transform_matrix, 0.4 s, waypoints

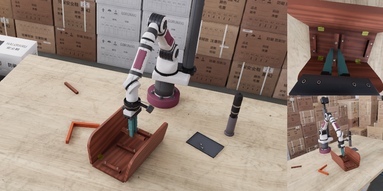R 409 -52 95, 1 8 -100, 96 -29 -1, 12. Camera 1606 227 1195, -79 -16 -59, -25 97 7
matrix: 0.287 0.958 0.013 0.409 0.954 -0.287 0.083 -0.052 0.083 -0.011 -0.996 0.095; gripper: 0.012

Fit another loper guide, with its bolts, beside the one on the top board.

matrix: 0.287 0.958 0.021 0.410 0.954 -0.288 0.081 -0.053 0.083 -0.003 -0.997 0.045; gripper: 0.000
